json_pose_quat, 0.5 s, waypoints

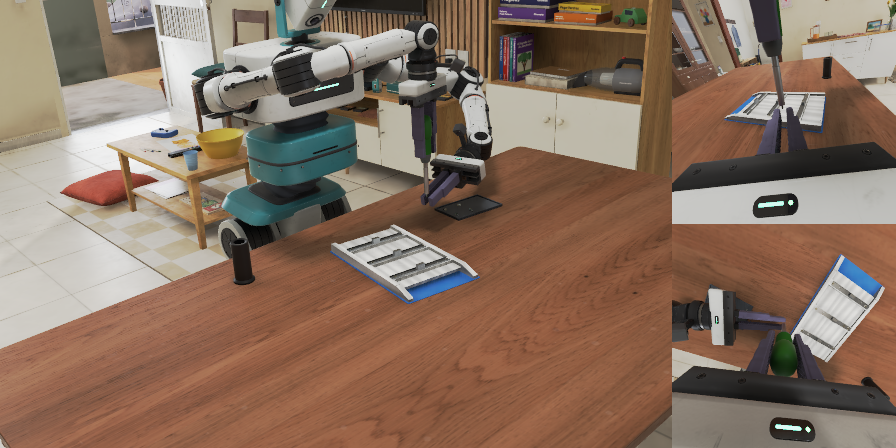R 421 70 214, 1 0 -100, 21 -98 0, 35. L 419 81 89, 20 -95 -23, -98 -21 0, 11. Base. Camera 1553 -1097 722, -73 57 -39, 64 77 -7
{"right": {"position": [0.421, 0.070, 0.214], "rotation": [0.001, -0.994, -0.105, -0.007], "gripper": 0.035}, "left": {"position": [0.419, 0.081, 0.089], "rotation": [0.391, 0.609, -0.493, 0.483], "gripper": 0.011}, "base": [0.000, 0.000, 0.000]}

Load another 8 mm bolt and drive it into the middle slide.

{"right": {"position": [0.420, 0.070, 0.228], "gripper": 0.000}, "left": {"position": [0.419, 0.081, 0.088]}}
